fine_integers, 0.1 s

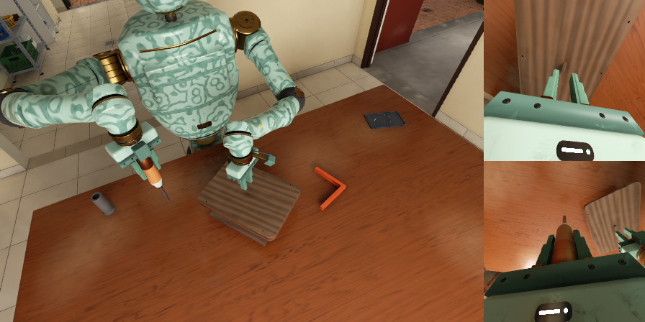R 473 -201 332, 0 0 -100, -42 91 0, 34. L 496 47 155, 1 0 -100, 60 -80 0, 22. Base. Camera 989 -74 840, -64 15 -75, 36 93 -11
47271,-20096,33206,-6780,30643,-8,3414,49596,4718,15501,29802,9874,105,2230,0,0,0

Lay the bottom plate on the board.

47254,-20076,33318,-6778,30639,-14,2443,49654,4708,16547,29818,9895,71,2230,1,11,0
